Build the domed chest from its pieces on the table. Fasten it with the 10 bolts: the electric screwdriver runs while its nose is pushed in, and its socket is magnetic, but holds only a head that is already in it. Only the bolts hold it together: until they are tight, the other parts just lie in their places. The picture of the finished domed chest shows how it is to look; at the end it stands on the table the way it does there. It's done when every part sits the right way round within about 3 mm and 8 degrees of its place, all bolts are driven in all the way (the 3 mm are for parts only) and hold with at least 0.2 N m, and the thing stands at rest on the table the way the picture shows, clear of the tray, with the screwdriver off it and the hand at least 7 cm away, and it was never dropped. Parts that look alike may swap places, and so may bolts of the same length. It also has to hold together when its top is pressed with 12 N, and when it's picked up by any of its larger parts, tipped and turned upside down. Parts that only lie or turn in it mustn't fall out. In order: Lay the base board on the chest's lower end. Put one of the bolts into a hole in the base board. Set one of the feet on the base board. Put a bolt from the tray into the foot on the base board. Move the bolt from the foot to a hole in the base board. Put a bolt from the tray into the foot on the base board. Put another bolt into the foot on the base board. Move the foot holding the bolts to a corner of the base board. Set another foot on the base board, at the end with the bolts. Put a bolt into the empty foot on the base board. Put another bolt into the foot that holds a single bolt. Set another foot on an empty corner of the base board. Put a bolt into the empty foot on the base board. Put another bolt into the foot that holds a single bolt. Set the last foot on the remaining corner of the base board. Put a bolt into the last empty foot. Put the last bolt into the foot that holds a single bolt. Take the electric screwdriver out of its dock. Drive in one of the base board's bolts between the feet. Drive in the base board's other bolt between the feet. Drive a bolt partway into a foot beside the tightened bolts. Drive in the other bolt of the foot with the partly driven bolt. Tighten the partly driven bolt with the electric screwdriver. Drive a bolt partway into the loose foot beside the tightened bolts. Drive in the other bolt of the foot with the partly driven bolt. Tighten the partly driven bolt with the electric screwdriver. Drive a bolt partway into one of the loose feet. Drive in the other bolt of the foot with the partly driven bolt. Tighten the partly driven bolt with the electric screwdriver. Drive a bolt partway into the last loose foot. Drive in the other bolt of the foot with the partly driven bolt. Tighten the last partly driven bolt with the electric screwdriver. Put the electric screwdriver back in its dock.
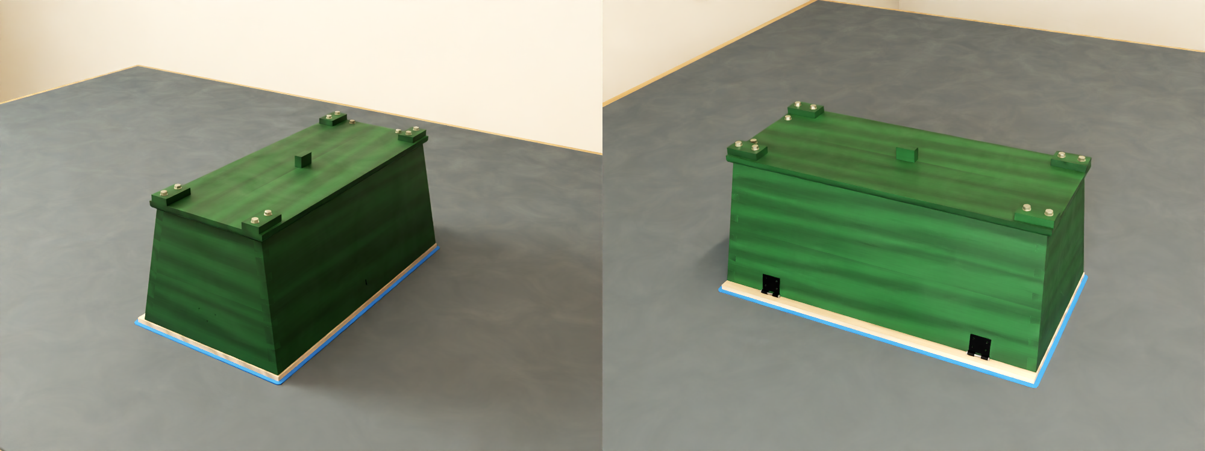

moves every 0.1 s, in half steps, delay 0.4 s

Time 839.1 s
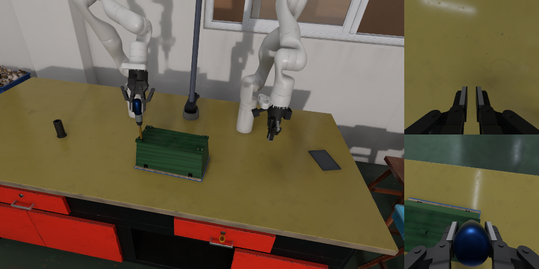C535 R441627471498590456400500504035e377536547 L576647460499600500498500600011e589529529

hold
hold
R499508502
R500508500
hold
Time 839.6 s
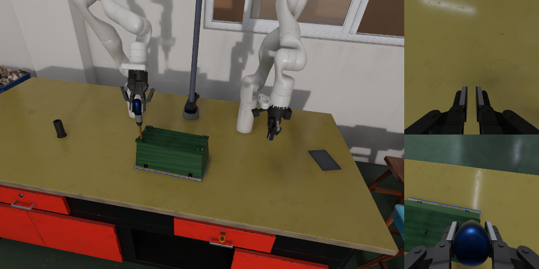C535 R441627471498590456400500504035e377536547 L576647460499600500498500600011e589529529

hold
R500510500
hold
hold
hold
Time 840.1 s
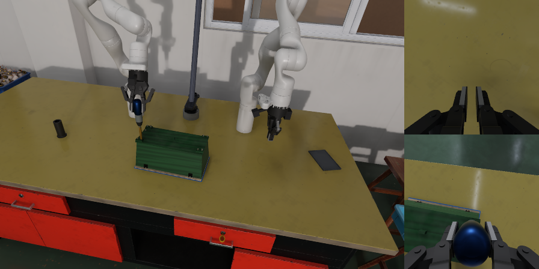C535 R441627471498590456400500504035e377536547 L576647460499600500498500600011e589529529

hold
hold
R500508500
hold
R499508502
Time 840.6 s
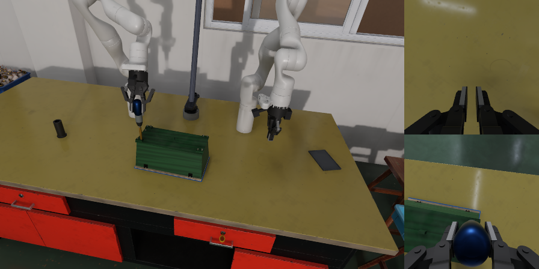C535 R441628471498590456400500504035e377536547 L576647460499600500498500600011e589529529

hold
R500508500
hold
hold
R500508500
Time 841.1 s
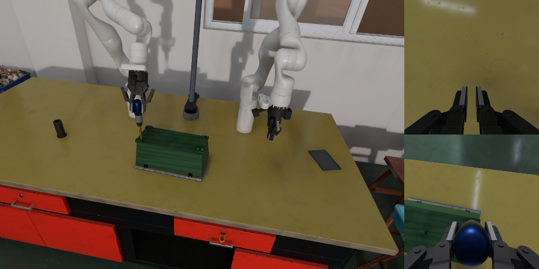C535 R441628472498590456400500504035e377536547 L576647460499600500498500600011e589529529

R500508500
hold
R500508500
hold
R500508500
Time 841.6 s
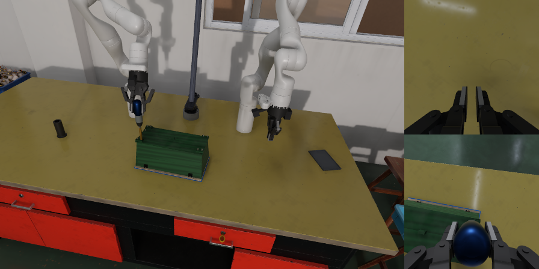C535 R441628471498590456400500504035e377536547 L576647460499600500498500600011e589529529

hold
hold
hold
hold
R500502500
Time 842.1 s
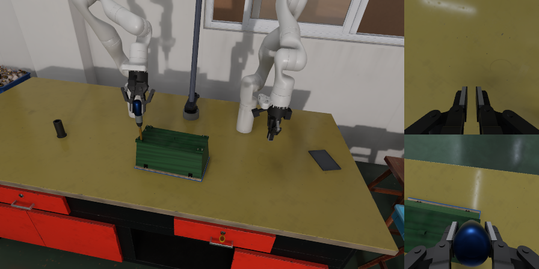C535 R441628471498590456400500504035e377536547 L576647460499600500498500600011e589529529

R500496500
hold
hold
R502500501
hold
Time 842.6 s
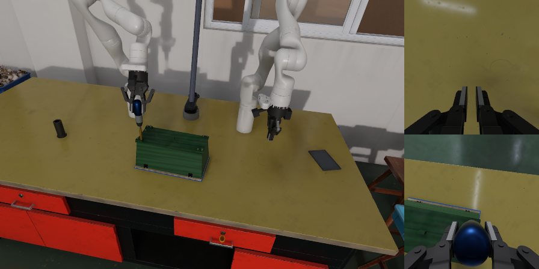C535 R441628471498590456400500504035e377536547 L576647460499600500498500600011e589529529

hold
hold
hold
hold
hold
